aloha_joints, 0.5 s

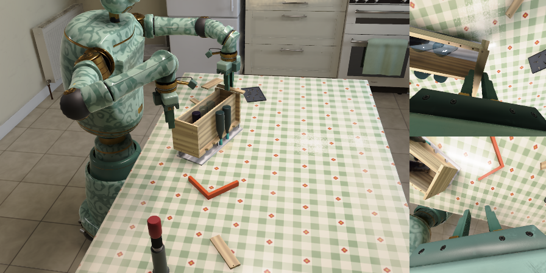R joints 118 79 -90 121 -124 127 -31, 401 -370 1013, 0 1 -100, 48 -87 -1, 33. L joints 98 14 -80 80 128 -122 84, 544 39 956, 0 0 -100, 41 91 0, 18. Torso joints 256. Base. Camera 764 -1536 1723, -17 83 -54, 98 18 -4
[1.715, 0.239, -1.395, 1.399, 2.225, -2.132, 1.464, 0.16, 2.051, 1.376, -1.579, 2.112, -2.164, 2.213, -0.534, 0.30, 0.256, 0.000, 0.000, 0.000]

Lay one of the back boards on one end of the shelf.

[1.693, 0.231, -1.395, 1.385, 2.194, -2.117, 1.446, 0.13, 2.051, 1.375, -1.579, 2.112, -2.164, 2.213, -0.534, 0.30, 0.256, 0.000, 0.000, 0.000]
